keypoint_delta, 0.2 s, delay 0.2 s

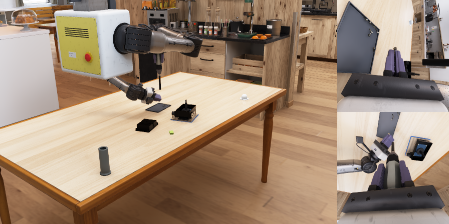R -67 418 2030, 1 100 1, 100 -1 -6, 30. L -77 649 2037, 81 36 47, 54 -77 -33, 2. Base. Camera 733, -1 34 94, 100 3 0

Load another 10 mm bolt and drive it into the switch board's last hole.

R501500499531500498470500502 L493520488512456498518432512 B500500500
